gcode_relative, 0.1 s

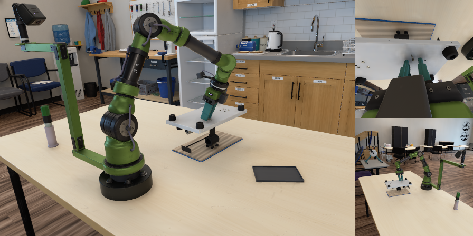R 364 -72 914, -7 38 -92, -99 -17 0, 24. Camera -481 -666 1258, 71 63 -32, 65 -76 -6

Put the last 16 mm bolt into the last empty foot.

G91 G1 X-0.4 Y1.4 Z-0.4 A-4.6 B-1.2 C0.1 S28.1
